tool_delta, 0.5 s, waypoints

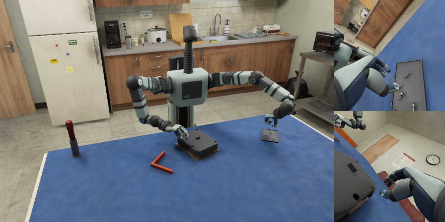R 78 751 1167, 57 72 -39, 59 -69 -41, 18, tips 13 24 105, 20 55 105, 5 54 106, -8 34 56. L 633 793 1347, -1 100 0, 40 1 -92, 9, tips 15 -24 90, 15 -54 91, 6 -37 62, -8 -34 55. Base. Camera 1615, -1 44 90, 100 3 0

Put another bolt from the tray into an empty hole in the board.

R500500500500500500499t500500500i500500500m500501500r500500500 L517503520500501501501t500500500i499501500m500500499r500500500 B500500500
